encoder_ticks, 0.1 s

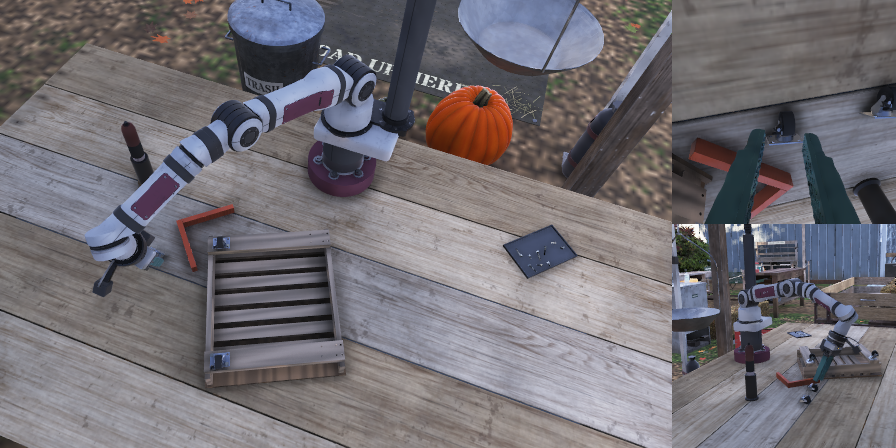R joints 25 72 41 -50 102 139, 418 -283 52, -38 -16 -91, -15 -96 23, 31. Camera 806 200 986, -54 -13 -83, -33 94 7
2338,2868,2510,1482,3204,3628,31

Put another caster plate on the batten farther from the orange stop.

2342,2869,2532,1494,3173,3645,31
